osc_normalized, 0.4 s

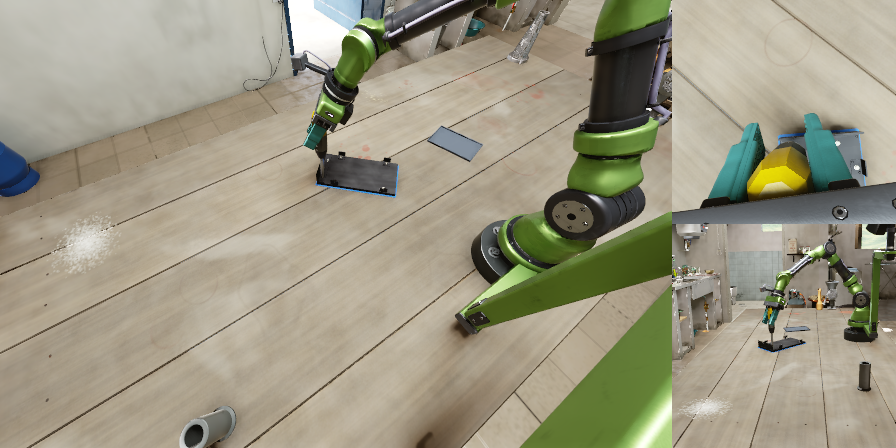R 466 250 149, 30 36 -88, 76 -65 0, 36. Camera 37 463 531, 43 -28 -85, -55 -84 0

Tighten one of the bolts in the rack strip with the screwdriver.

[-0.001, -0.006, -0.001, 0.000, 0.000, 0.000, 0.44]
